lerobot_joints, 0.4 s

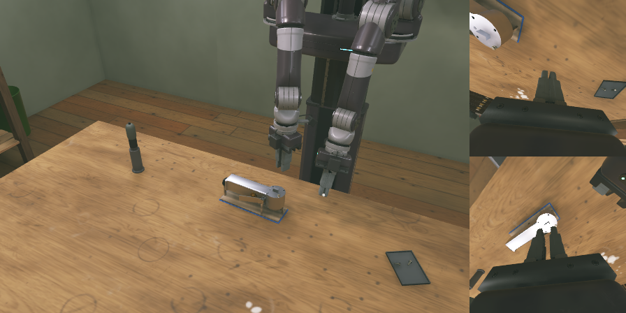R joints -26 56 42 59 0 23 53, 442 -4 190, 0 0 -100, 45 89 0, 14. L joints -9 42 94 27 0 -5 25, 441 131 138, 36 -6 -93, -26 95 -16, 3. Torso joints 953. Base. Camera 1330 327 861, -72 -40 -56, -48 88 -1
{"right_j1.pos": -25.9, "right_j2.pos": 56.0, "right_j3.pos": 41.6, "right_j4.pos": 59.3, "right_j5.pos": -0.1, "right_j6.pos": 23.0, "right_j7.pos": 53.0, "right_grip.pos": 15, "left_j1.pos": -8.7, "left_j2.pos": 42.0, "left_j3.pos": 94.1, "left_j4.pos": 27.4, "left_j5.pos": 0.4, "left_j6.pos": -4.9, "left_j7.pos": 25.5, "left_grip.pos": 4, "t1.pos": 953.2, "forward.pos": 0.0, "left.pos": 0.0, "turn_left.pos": 0.0}

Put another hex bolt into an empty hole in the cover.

{"right_j1.pos": -25.9, "right_j2.pos": 55.2, "right_j3.pos": 44.5, "right_j4.pos": 56.4, "right_j5.pos": -0.1, "right_j6.pos": 23.7, "right_j7.pos": 52.9, "right_grip.pos": 15, "left_j1.pos": -14.6, "left_j2.pos": 45.8, "left_j3.pos": 92.1, "left_j4.pos": 36.7, "left_j5.pos": -2.0, "left_j6.pos": -30.5, "left_j7.pos": 18.2, "left_grip.pos": 6, "t1.pos": 954.6, "forward.pos": 0.0, "left.pos": 0.1, "turn_left.pos": 0.0}
